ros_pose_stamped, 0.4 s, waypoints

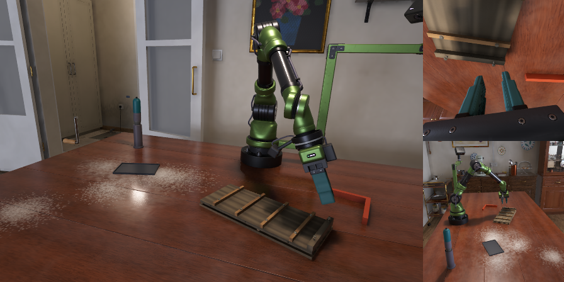R 429 208 93, 13 41 -90, -99 7 -11, 30. Camera 1030 119 371, -91 -30 -27, -32 95 3
pose: {position: {x: 0.4290, y: 0.2080, z: 0.0927}, orientation: {x: -0.673, y: 0.705, z: 0.106, w: 0.195}}
gripper: {position: 0.0300}

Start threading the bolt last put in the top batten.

pose: {position: {x: 0.4319, y: 0.2163, z: 0.0782}, orientation: {x: -0.815, y: 0.577, z: 0.018, w: 0.056}}
